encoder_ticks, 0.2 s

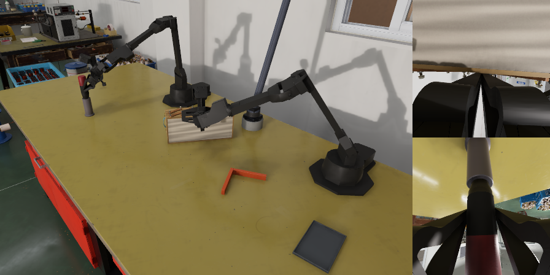R joints -13 6 113 -47 20 59, 532 -629 139, 64 -40 -66, 54 84 1, 36. L joints 49 38 78 78 71 -111, 276 -64 135, -56 -76 -31, 81 -59 -1, 0. Camera 1002 781 664, -58 -64 -50, -74 67 1
1902,2113,3339,1517,2274,2714,36,2603,2481,2930,2938,2861,784,0

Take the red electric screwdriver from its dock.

1902,2102,3324,1559,2291,2666,26,2603,2481,2930,2938,2861,784,0
